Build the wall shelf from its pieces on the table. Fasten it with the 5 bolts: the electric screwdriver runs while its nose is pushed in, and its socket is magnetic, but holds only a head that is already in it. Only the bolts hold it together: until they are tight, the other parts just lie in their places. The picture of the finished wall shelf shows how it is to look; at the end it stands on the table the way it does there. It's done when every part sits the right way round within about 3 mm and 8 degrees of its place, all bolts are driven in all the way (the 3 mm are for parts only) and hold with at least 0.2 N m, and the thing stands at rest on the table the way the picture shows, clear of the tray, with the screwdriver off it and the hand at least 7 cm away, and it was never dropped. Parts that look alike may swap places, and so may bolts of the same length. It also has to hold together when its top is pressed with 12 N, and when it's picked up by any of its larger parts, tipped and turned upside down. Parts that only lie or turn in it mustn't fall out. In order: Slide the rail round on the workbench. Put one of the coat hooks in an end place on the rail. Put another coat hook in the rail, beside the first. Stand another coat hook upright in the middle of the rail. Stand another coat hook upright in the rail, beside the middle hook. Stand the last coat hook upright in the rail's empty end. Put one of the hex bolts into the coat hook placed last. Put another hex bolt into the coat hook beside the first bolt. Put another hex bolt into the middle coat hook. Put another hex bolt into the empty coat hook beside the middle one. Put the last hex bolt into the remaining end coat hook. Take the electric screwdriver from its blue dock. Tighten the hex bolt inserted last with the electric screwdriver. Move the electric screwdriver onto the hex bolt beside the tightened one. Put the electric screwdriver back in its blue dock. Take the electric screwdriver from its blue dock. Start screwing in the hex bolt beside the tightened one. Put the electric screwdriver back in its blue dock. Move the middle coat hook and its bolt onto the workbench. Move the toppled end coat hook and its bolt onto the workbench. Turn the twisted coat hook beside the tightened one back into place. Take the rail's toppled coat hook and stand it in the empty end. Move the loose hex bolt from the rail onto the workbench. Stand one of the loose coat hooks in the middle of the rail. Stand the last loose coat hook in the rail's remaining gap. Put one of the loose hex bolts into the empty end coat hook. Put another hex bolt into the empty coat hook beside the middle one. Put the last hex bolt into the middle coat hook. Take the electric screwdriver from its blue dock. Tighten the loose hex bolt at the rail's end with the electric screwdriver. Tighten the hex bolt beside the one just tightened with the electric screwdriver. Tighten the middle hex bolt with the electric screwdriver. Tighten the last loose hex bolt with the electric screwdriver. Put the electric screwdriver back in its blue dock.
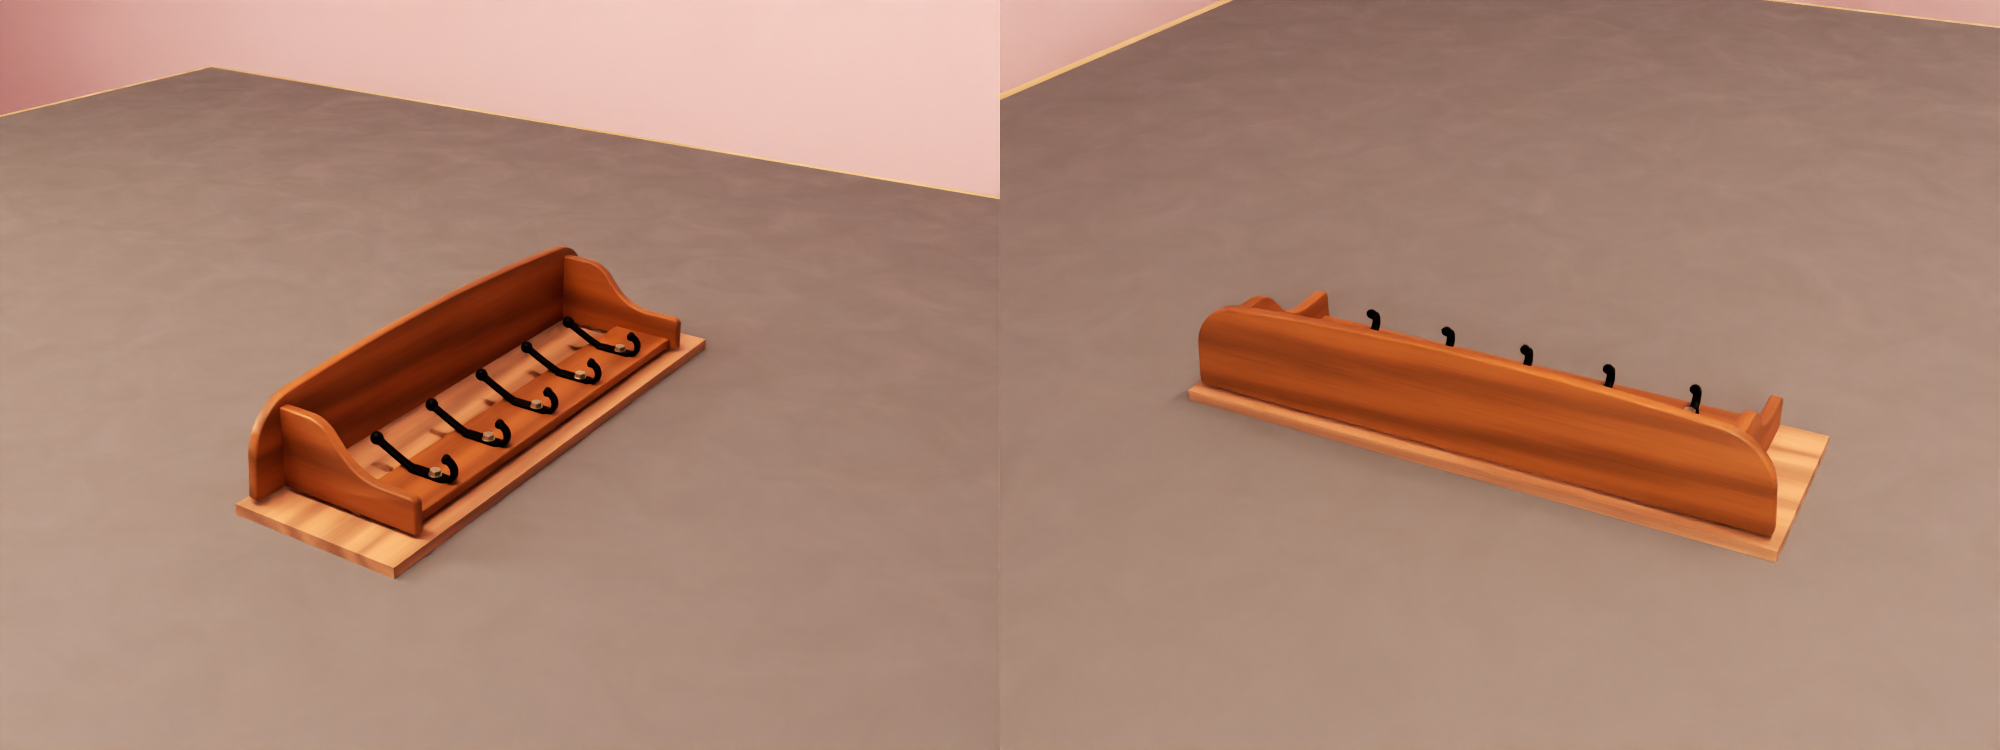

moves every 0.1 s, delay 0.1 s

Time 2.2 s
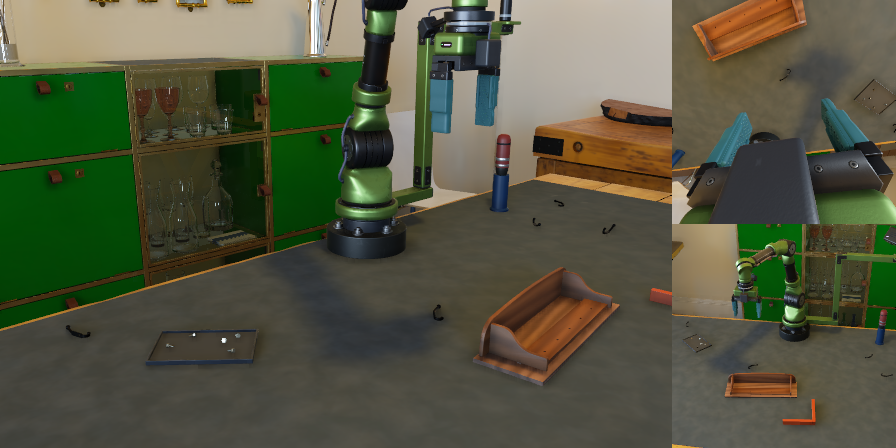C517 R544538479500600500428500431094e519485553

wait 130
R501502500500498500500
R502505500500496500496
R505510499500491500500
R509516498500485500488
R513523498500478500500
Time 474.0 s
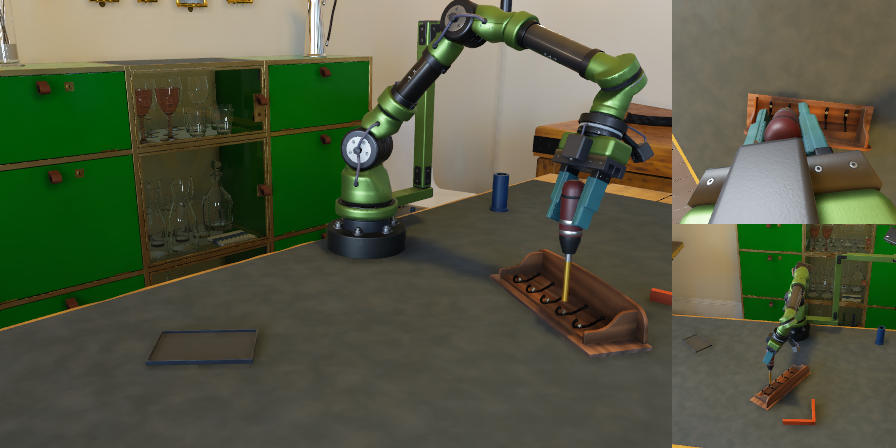C517 R584573477467592479450502587039e556500548

hold
hold
R500499500
hold
Re505502505
hold
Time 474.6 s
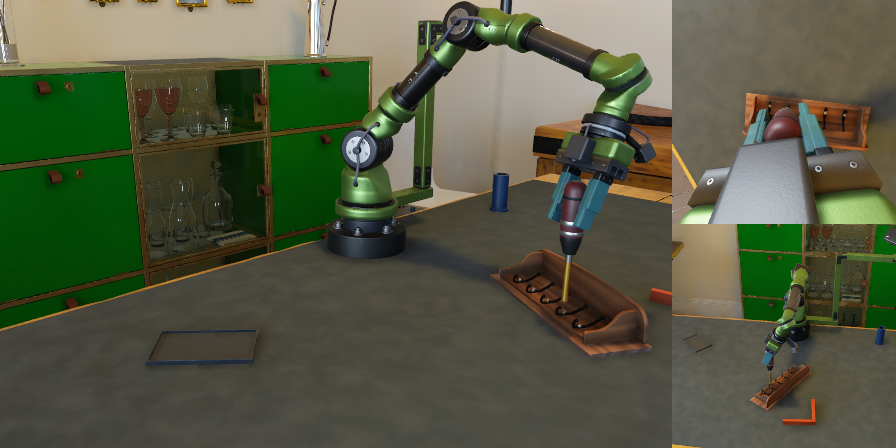C517 R585573476467592481450499586039e557501546

hold
hold
hold
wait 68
R504500499
R509501498
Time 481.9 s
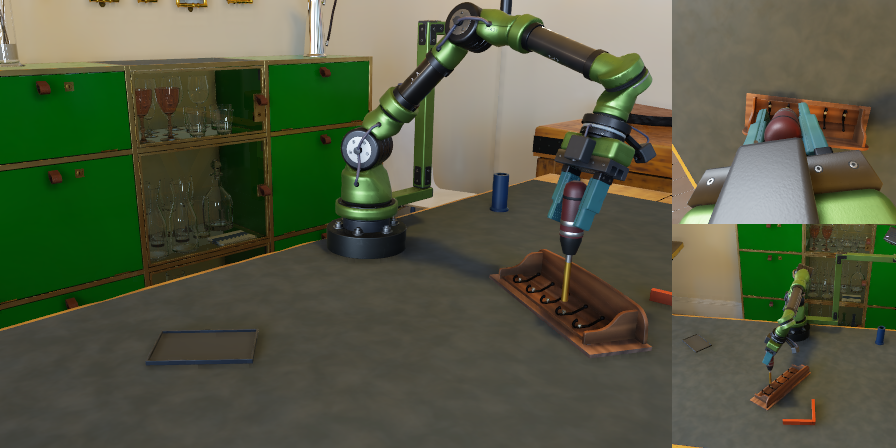C517 R585573476466592481450499586039e558502547

R511501497
R510502497
R510502497
R510501497
R507502498
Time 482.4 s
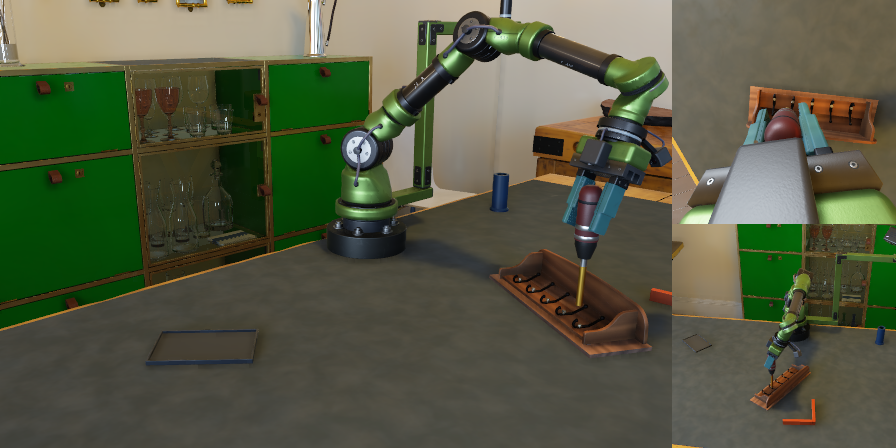C517 R590574474466592481450499586039e561506545

R503505499
R500507500
R500507500
R500505501
R500503501
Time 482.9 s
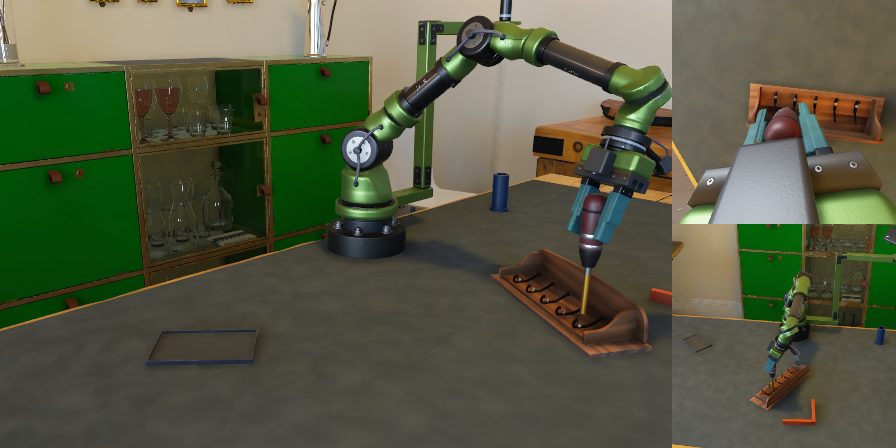C517 R592578474466592481450499586039e563508544

R501501502
R501500504
R501499504
R501498503
R500499503
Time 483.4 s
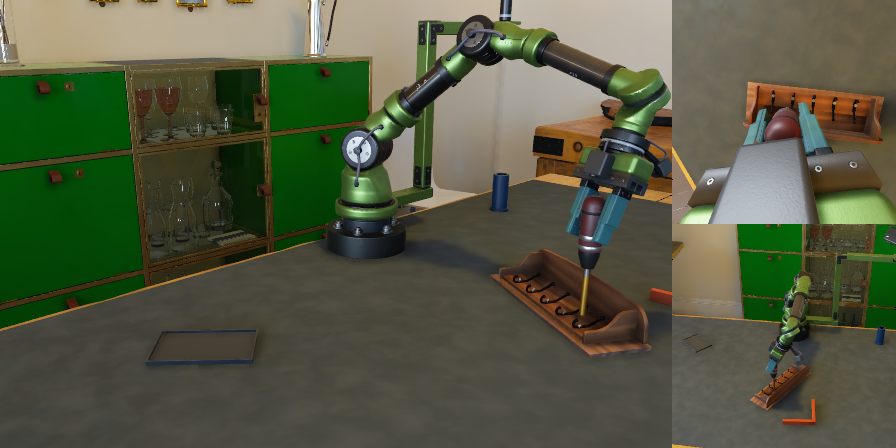C517 R592578476467592481450499586039e563507545

R500499502
R500499501
hold
hold
hold
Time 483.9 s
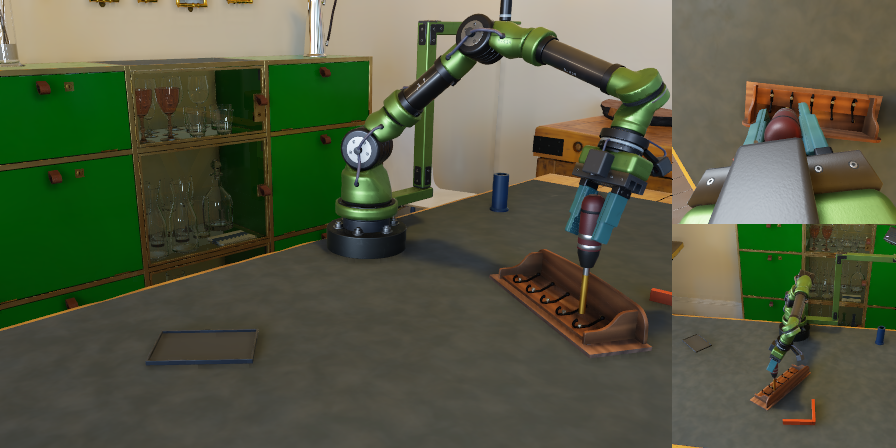C517 R592578476466592481450499586039e563507545

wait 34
R500499499
R500497498
R500493498
R500491499
R500490500
R498491501
R495492502
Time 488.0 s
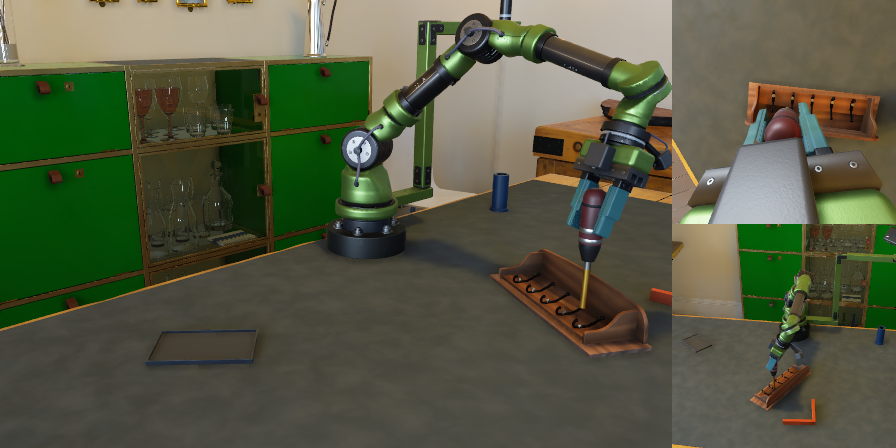C517 R592575476467592481450499586039e562507545

R491495502
R488497502
R487499501
R489498500
R492499500
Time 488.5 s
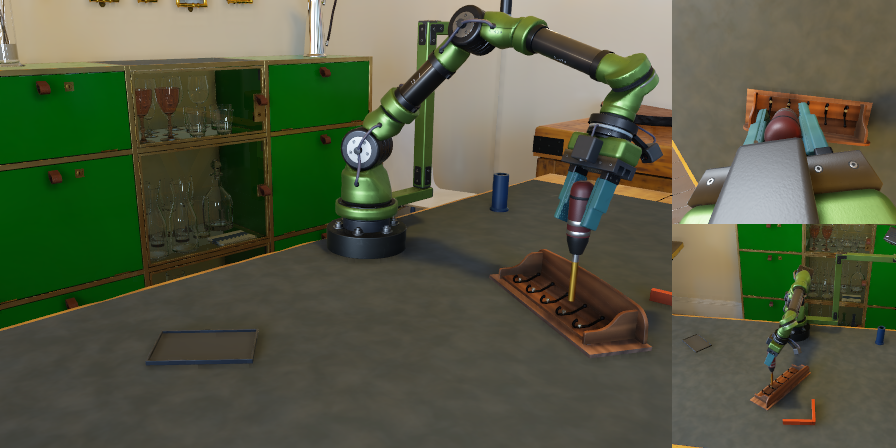C517 R587573476467592481450500586039e559503547

R497499500
hold
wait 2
Re504501503
hold
hold
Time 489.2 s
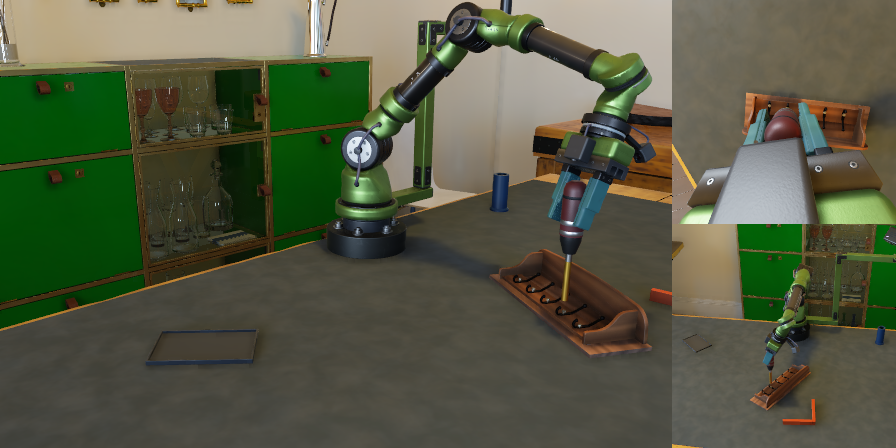C517 R585573476466592481450499586039e558502548

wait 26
R500500500
R501502499
R502504499
R501505500
R500505500
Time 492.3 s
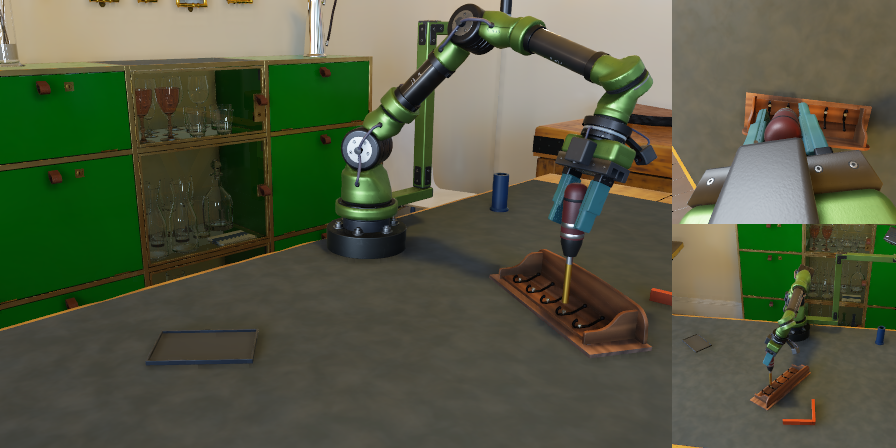C517 R585574476466592481450499586039e559503548

R501505500
R501503500
hold
hold
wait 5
R499499500500501500500
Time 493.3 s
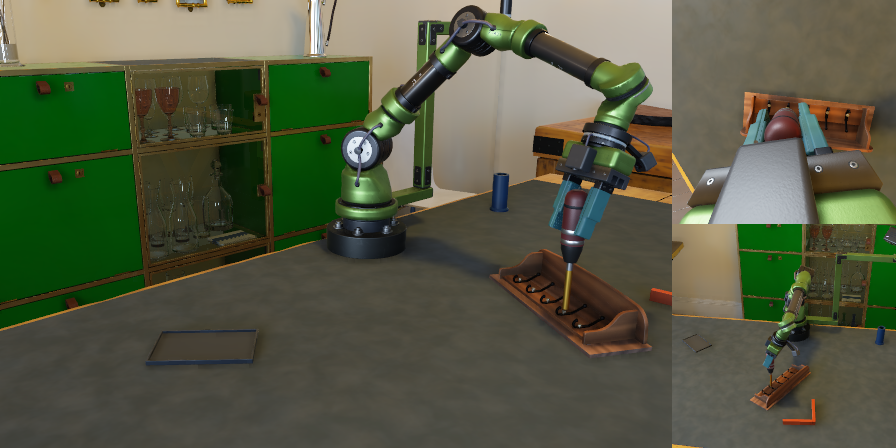C517 R585576476467592481450499586039e560503547

R499500501500503500500
R499500501500504500500
R500499501500503500500
hold
hold
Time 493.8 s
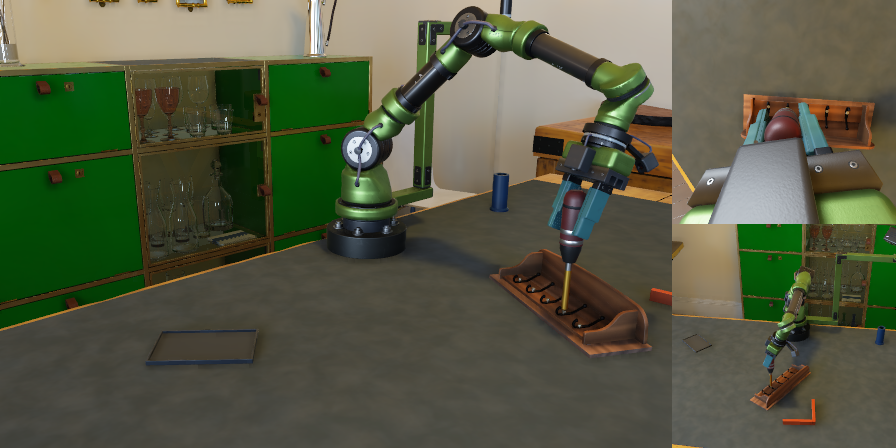C517 R585576476466592483454499589039e560504547

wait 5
R500500500500502500500
R500500500500505500500
R500499500500504500500
hold
hold
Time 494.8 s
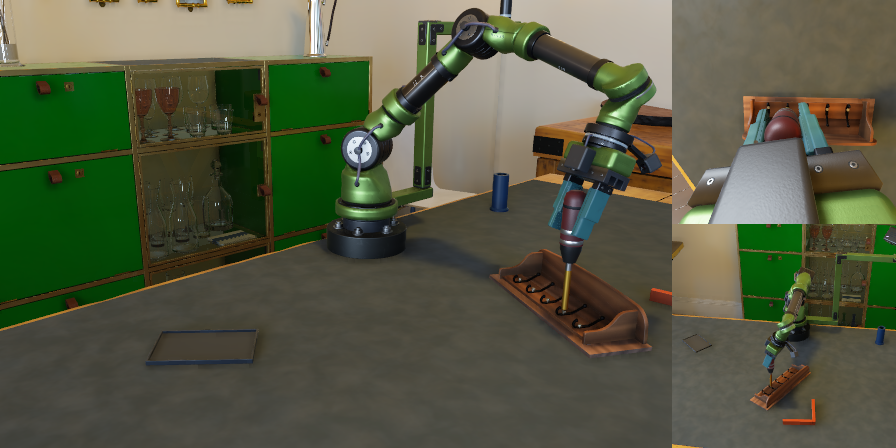C517 R585577477465592484458499591039e561505547

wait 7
R500500500
R500502500
R500503500
hold
hold
hold
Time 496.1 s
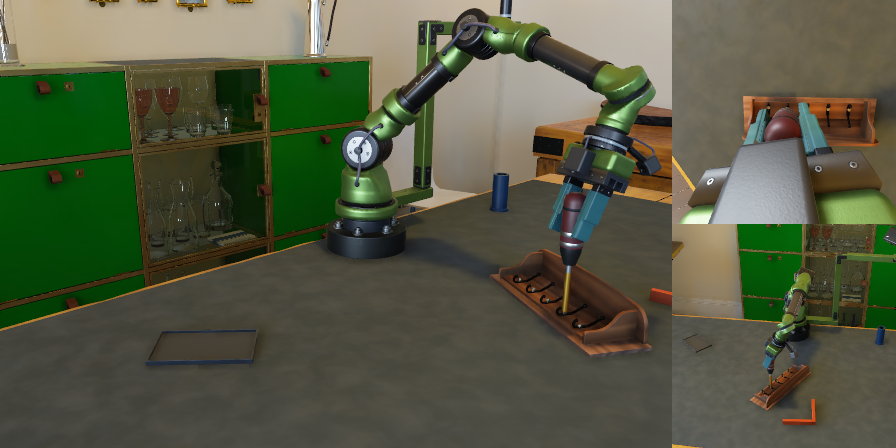C517 R585577476465592484458500591039e561505547

R499500500
hold
hold
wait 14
R499499500
R499497500
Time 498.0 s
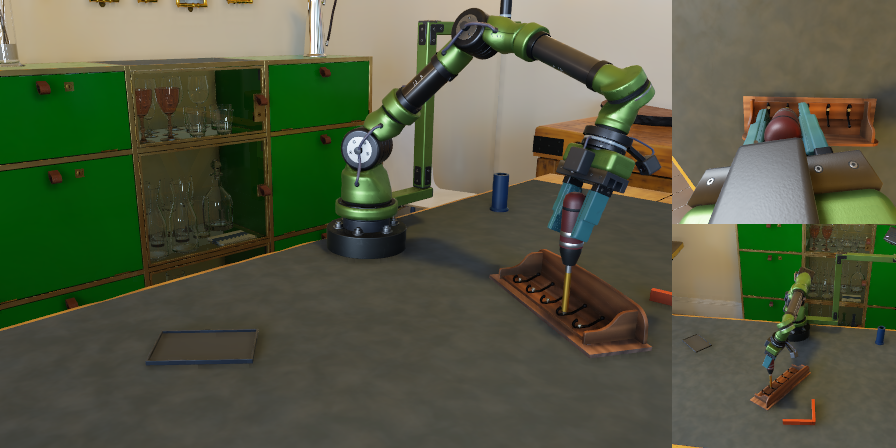C517 R585577476465593484458500591039e561505547

hold
R501497500
hold
hold
hold
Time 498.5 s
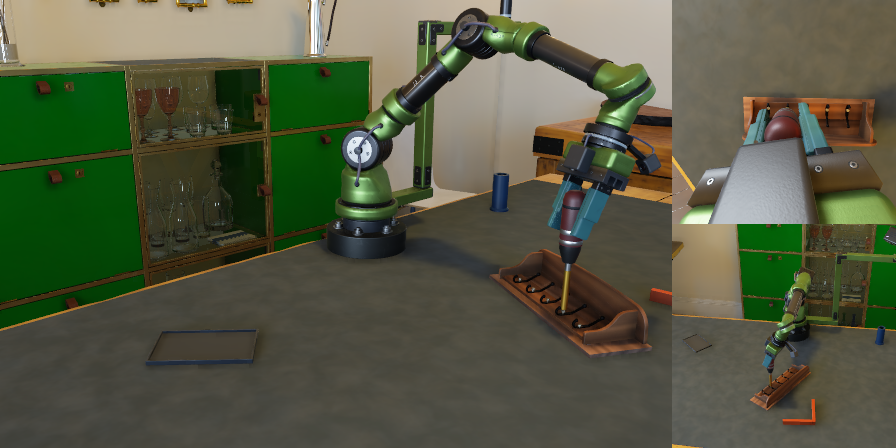C517 R585576476465592484458499591039e561505547

hold
hold
hold
hold
hold
